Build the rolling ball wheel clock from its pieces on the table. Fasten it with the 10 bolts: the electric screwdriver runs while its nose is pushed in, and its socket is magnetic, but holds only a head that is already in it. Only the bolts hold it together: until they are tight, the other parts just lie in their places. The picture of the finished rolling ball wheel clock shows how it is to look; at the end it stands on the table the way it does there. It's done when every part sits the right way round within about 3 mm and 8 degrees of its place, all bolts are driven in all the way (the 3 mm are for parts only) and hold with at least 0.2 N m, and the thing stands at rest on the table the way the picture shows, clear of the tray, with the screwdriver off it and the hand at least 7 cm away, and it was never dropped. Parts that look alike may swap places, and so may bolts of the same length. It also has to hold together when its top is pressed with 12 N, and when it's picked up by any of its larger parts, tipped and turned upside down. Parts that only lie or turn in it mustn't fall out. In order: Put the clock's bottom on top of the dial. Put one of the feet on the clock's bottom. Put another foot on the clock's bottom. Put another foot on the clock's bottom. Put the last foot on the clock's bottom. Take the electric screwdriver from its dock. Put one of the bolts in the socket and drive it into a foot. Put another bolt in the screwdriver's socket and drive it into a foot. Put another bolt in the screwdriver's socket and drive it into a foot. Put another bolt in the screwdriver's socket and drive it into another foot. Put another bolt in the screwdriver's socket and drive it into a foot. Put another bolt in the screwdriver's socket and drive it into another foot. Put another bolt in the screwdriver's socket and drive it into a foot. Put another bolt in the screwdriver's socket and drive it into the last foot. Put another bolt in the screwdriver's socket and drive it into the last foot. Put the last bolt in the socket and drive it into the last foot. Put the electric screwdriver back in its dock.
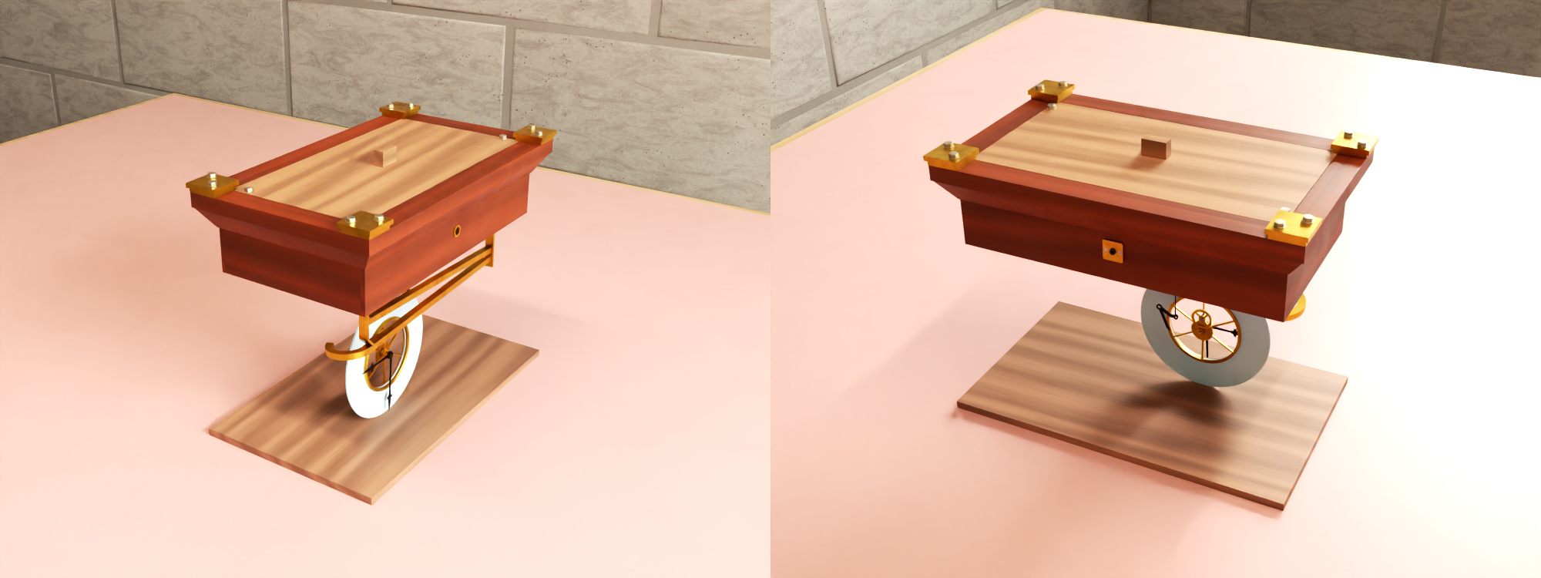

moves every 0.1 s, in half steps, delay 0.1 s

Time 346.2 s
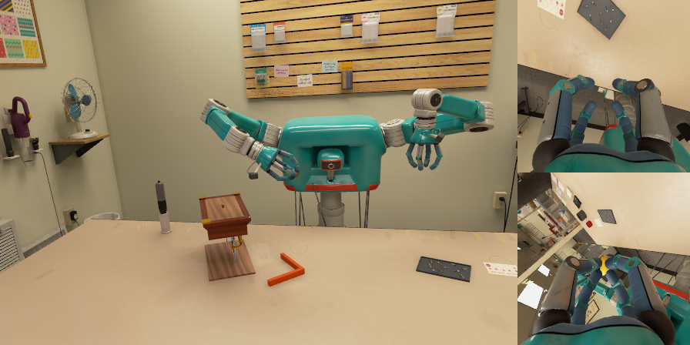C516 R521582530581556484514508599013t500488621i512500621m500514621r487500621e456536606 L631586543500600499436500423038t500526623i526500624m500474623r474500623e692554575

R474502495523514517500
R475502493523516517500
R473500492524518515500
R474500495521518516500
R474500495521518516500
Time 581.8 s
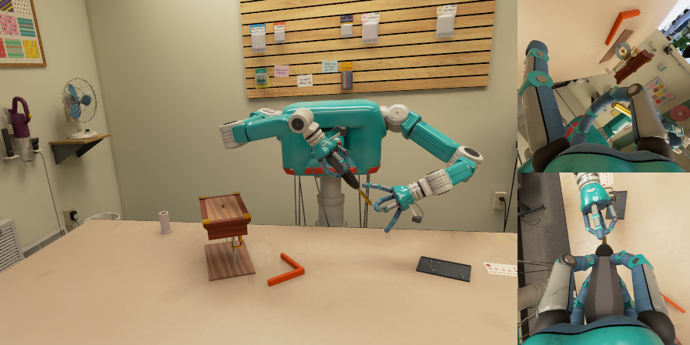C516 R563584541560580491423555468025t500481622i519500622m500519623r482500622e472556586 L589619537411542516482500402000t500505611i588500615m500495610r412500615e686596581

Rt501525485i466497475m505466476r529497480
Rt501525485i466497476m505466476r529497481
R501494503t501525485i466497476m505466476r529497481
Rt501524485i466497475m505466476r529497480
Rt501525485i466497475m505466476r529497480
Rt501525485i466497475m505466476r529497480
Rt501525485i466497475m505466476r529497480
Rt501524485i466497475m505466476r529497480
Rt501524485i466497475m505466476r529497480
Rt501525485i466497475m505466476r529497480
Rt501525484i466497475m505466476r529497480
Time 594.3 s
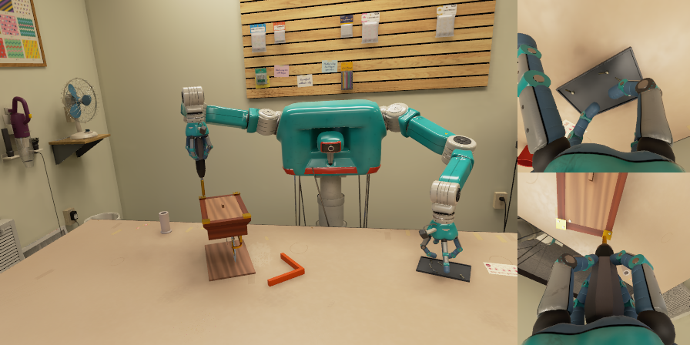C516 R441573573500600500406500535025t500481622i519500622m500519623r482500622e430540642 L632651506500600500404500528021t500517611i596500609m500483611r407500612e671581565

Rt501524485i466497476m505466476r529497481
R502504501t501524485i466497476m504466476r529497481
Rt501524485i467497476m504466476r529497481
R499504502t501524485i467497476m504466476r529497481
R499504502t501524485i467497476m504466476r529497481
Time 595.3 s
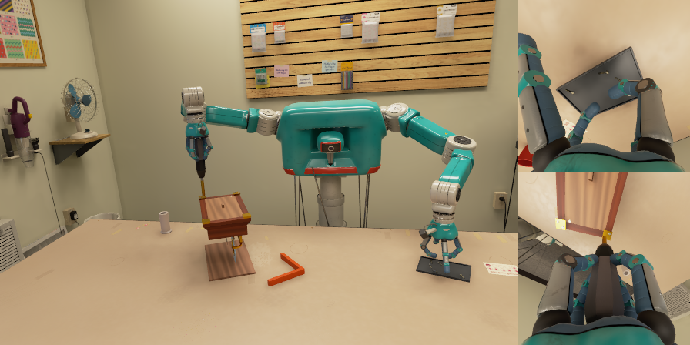C516 R442573573500600500406500535025t500481622i519500622m500519623r482500622e430540642 L632651506500600500404500528021t500517611i596500609m500483611r407500612e671581565

Rt501524485i467497476m504466476r529497481
R500504500t501524485i467497477m504466476r529497481
Rt501524485i467497477m504466476r529497481
Rt501524485i466497476m504466476r529497481
Rt501524485i466497476m504466476r529497481
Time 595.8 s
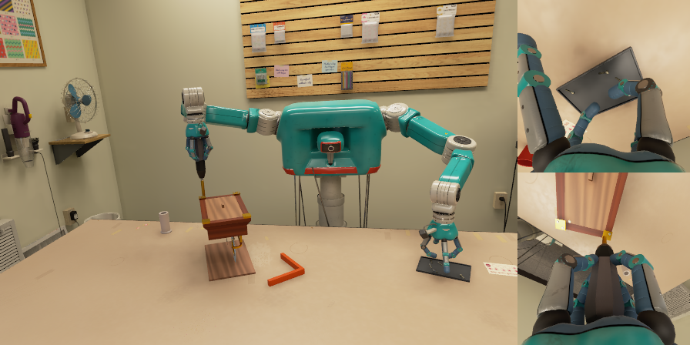C516 R442573573500600500406500535025t500481622i519500622m500519623r482500622e430540642 L632651506500600500404500528021t500517611i596500609m500483611r407500612e671581565

Rt501524485i467497476m504466476r529497481
R499506502t501524485i467497477m504466476r529497481
Rt501524485i467497476m504466476r529497481
Rt501524485i466497476m504466476r529497481
Rt501524485i466497476m504466476r529497481
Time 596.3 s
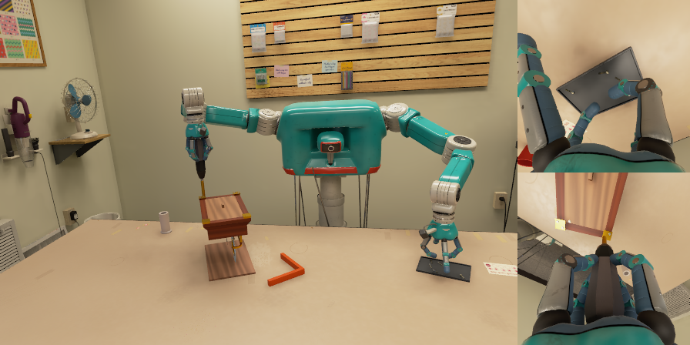C516 R441574573500600500406500535025t500481622i519500622m500519623r482500622e430540642 L632651506500600500404500528021t500517611i596500609m500483611r407500612e671581565

Rt501524485i467497476m504466476r529497481
Rt501524485i467497477m504466476r529497481
Rt501524485i467497476m504466476r529497481
Rt501524485i466497476m504466476r529497481
Rt501524485i466497476m504466476r529497481
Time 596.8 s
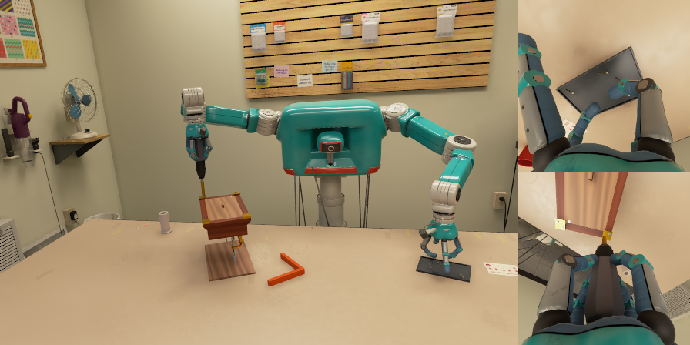C516 R441574573500600500406500535025t500481622i519500622m500519623r482500622e430540642 L632651506500600500404500528021t500517611i596500609m500483611r407500612e671581565

R501506503t501524485i467497476m504466476r529497481
Rt501524485i467497477m504466476r529497481
Rt501524485i467497477m504466476r529497481 L498500499500502500500
Rt501524485i467497476m504466476r529497481 L495508498500504500500
Rt501524485i467497476m504466476r529497481 L487516494500506500500
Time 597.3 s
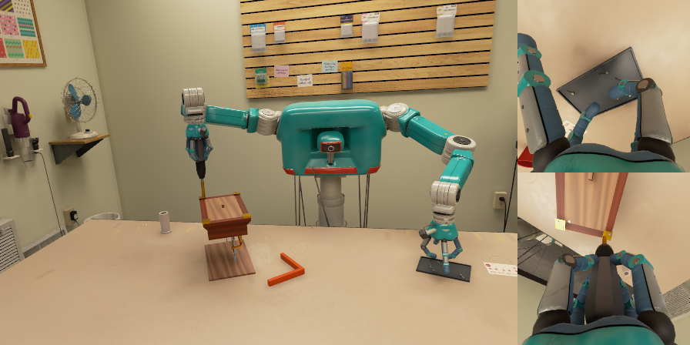C516 R442574573500600500406500535025t500481622i519500622m500519623r482500622e429540642 L631652506500600500404500529021t500517611i596500609m500483611r407500612e670582564

Rt501524485i467497476m504466476r529497481 L481526489500508500500
Rt501524485i467497476m504466476r529497481 L479530488500508500500
R500506500t501524485i467497476m504466476r529497481 L485528494500506500500
Rt501524485i467497476m504466476r529497481 L490522498
Rt501524485i467497476m504466476r529497481 L496514500
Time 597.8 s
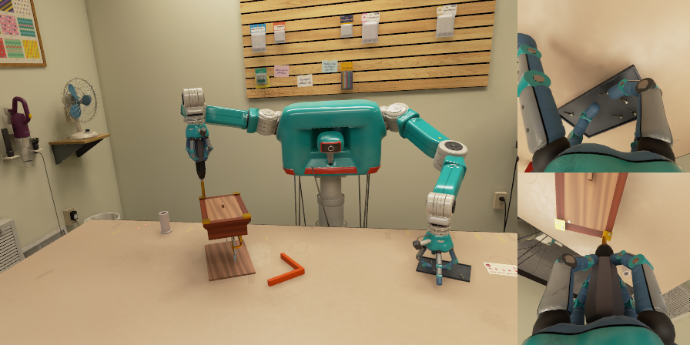C516 R442574573500600500406500535025t500481622i519500622m500519623r482500622e430540642 L627660503500600501406500535021t500517611i596500609m500483611r407500612e662586563

Rt501524485i467497476m504466476r529497481 L499508502
Rt501524485i467497476m504466476r529497481 L499508502
Rt501524485i467497476m504466476r529497481 L499506502
R499506502t501524485i467497477m504466476r529497481
Rt501524485i467497477m504466476r529497481
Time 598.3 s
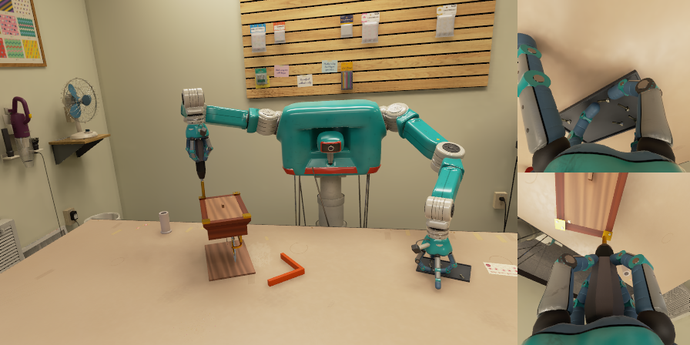C516 R441574573500600500406500535025t500481622i519500622m500519623r482500622e429540642 L627662503500600500406500535021t500517611i596500609m500483611r407500612e661587563

Rt501524485i467498476m504466476r529497481 Lt500496501m500504501
Rt501524485i467497477m504466476r529497481
Rt501524485i467498477m504466476r529497481 Lt500496501m500504501
Rt501524485i467497477m504466476r529497481 Lt500496500m500504500
Rt501524485i467498477m504466476r529497481 Lt500496500m500504500
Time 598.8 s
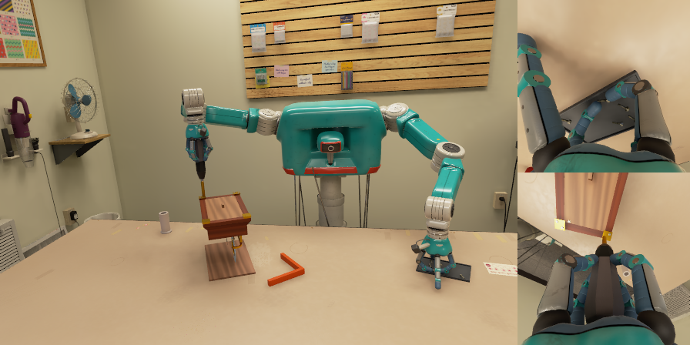C516 R441574573500600500406500535025t500481622i519500622m500519623r482500622e429540642 L627662503500600500406500535011t500512611i596500609m500487611r407500612e661587563

Rt501524485i467498477m504466476r529497481 Lt500496501m500504501
Rt501524485i467498477m504466476r529497481 Lt500496501m500504501
Rt501524485i467498477m504466476r529497481 Lt500496501m500504501
R502506501t501524485i467498477m504466476r529497481 Lt500496501m500504501
Rt501524485i467498477m504466476r529497481 Lt500496501m500504501
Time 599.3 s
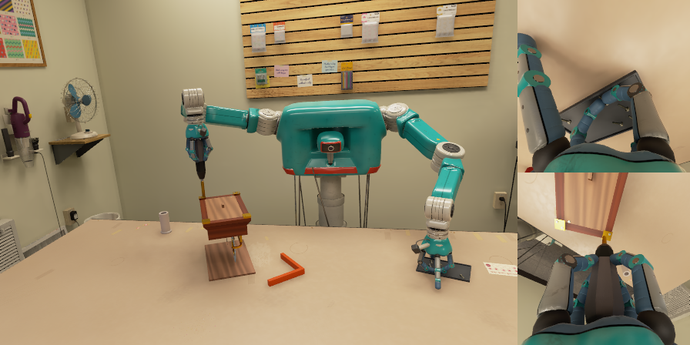C516 R442574573500600500406500535025t500481622i519500622m500519623r482500622e429540642 L627662503500600500406500535000t500505611i596500609m500493611r407500611e661587563

Rt501524485i467498477m504466476r529497481 Lt500500499m500502499
Rt501524485i467498477m504466476r529497481 Lt500498497i497500503m500505496r499500499
Rt501524485i467498477m504466476r529497481 Li495500504r501500500
Rt501524485i467498477m504465476r529497481 Lt500496498i495500504m500505497r502500501
Rt501524485i467498477m504465476r529497481 Li496500503r501500501
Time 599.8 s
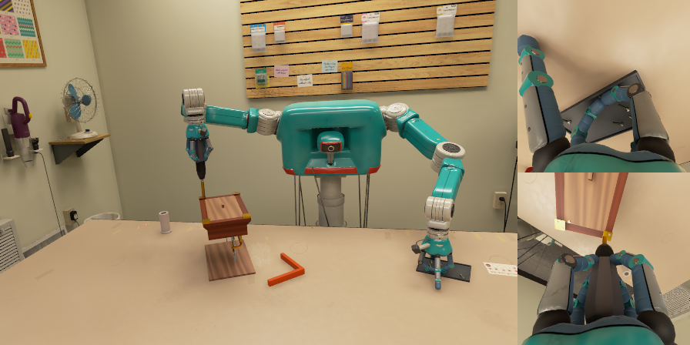C516 R442574573500600500406500535025t500481622i519500622m500519623r482500622e429540642 L627662503500600500406500535000t500505610i592500612m500494610r409500613e661587563

Rt501524485i467498477m504465476r529497481 Li495500503r501500501
Rt501524485i467498477m504465476r529497481 Lt500498500i495500504m500503499r501500501
Rt501524485i467498477m504465476r529497481 L500498500r501500500
Rt501524485i467498477m504465476r529497481 L500494500i497500502
Rt501524485i467498477m504465476r529497481 L500488500i499500500r500500499
Rt501524485i467498477m504465476r529497481 L500482500i501500499
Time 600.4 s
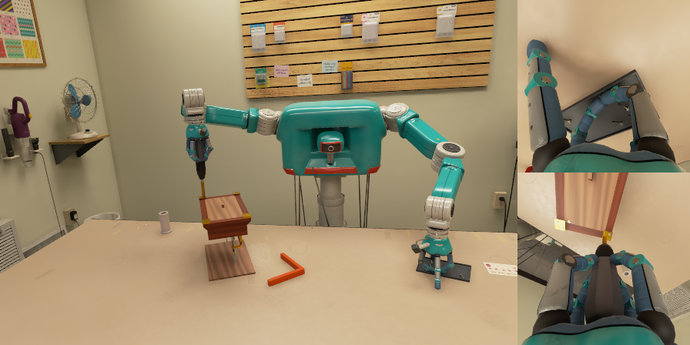C516 R442574573500600500406500535025t500481622i519500622m500519623r482500622e429540642 L627661503500600500406500535000t500505611i588500616m500494611r410500614e661586563

Rt501524485i467498477m504465476r529497481 L500476500i501500499
Rt501524485i467498477m504465476r529497481 L502476501
Rt501524485i467498477m504465476r529497481
Rt501524485i467498477m504465476r529497481 Lr496500497
Rt501524485i467498477m504465476r529497481 L497496501
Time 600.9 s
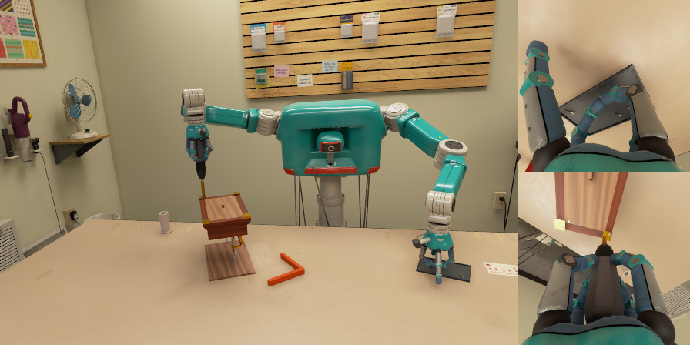C516 R442574573500600500406500535025t500481622i519500622m500519623r482500622e429540642 L627658503500600500406500534000t500505611i588500615m500494611r413500616e663584563

Rt501524485i467498477m504465476r529497481
Rt501524485i467498477m504465476r529497481
Rt501524485i467498477m504465476r529497481
Rt501524485i467498477m504465476r529497481
Rt501524485i467498477m504465476r529497481
Rt501524485i467498477m504465476r529497481
Rt501524485i467498477m504465476r529497481
Rt501524485i467498477m504465476r529497481
Rt501524485i467498477m504465476r529497481
Rt501524485i467498477m504465476r529497481
Rt501524485i467498477m504465476r529497481
Rt501524485i467498477m504465476r529497481
Rt501524485i467498477m504465476r529497481
Rt501524485i467498477m504465476r529497481
Rt501524485i467498477m504465476r529497481
Rt501524485i467498477m504465476r529497481
Rt501524485i467498477m504465476r529497481
R499502502t501524485i467498477m504465476r529497481 L502492501
R499498502t501524485i467498477m504465476r529497481 L501486503
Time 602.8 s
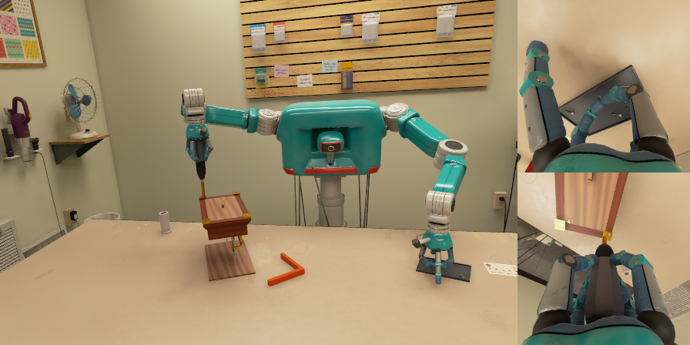C516 R442574573500600500406500535025t500481622i519500622m500519623r482500622e429540642 L627657503500600500406500535000t500505611i588500615m500494611r410500614e663584563

R500490500t501524485i467498477m504465476r529497481 L498476505501496503500
R500480500t501524485i467498477m504465476r529497481 L493466510503488508500
R503470499t501525485i467498477m504465476r529497481 L486458516505478513500
R508456501498500499500t501525485i467498477m504465475r529497481 L480454526508466521500
R520458500499502497500t501524485i467498477m504465475r529497481 L473456532512456527500
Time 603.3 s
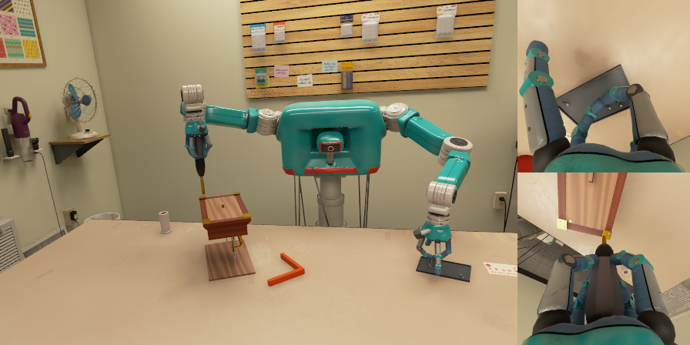C516 R442569573501600500406501535025t500481622i519500622m500519623r482500622e430539640 L623649507489599503402489518000t500505611i588500615m500494611r410500614e669582564

R536468494499506493500t501524485i467498477m504465475r529497481e506488485 L466458537518450530500
R556478487498510490500t501525485i467498477m504465475r529497481 L462460538521448531500
R577482484498512486500t501525485i467498477m504465475r529497481 L460462537523448532500
R589486482498514484500t501524485i467498477m504465475r529498481 L462464536526448531500
R592492479498516484500t501524485i467498477m504465475r529498481 L463466538531450529500
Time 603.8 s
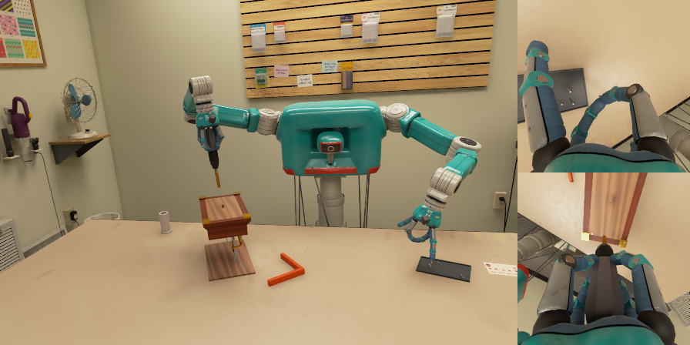C516 R459564569511599499411511544025t500481622i519500622m500519623r482500622e432538634 L612638517458590509413463467000t500505611i588500615m500494611r410500614e678584569

R593496478499516482500t501524485i467498477m504465475r529498481 L465466539535452529500
R595498478499516482500t501525485i467498477m504465475r529498481 L465464539537454530500
R596496475499516482500t501525485i467498477m504465475r529498481 L463460538540456529500
R595492472500516480500t501524485i467498477m504465475r529498481e520502454 L464460537543458528500
R594492471500514480500t501524485i467498477m504465475r529498481 L463462538547462527500e511528525
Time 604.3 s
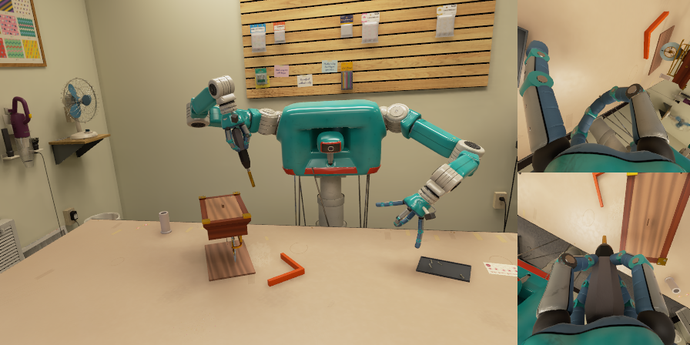C516 R486564562527596496422525557025t500481622i519500622m500519623r482500622e437540622 L601628527431571514449465422000t500505611i588500615m500494611r410500614e684589576

R594492476502514481500t501524485i467498477m504465475r529498481 L461464539549464528500
R592494479502516481500t501524485i467498477m504465475r529498481 L462466538548468525500
R594492480502516481500t501525485i467498477m504465475r529498481 L468468534543474521500
R592490479502514481500t501524485i467498477m504465475r529498481 L475474526534480517500
R595490478502514481500t501524485i467498477m504465475r529498481 L480482520525486513500
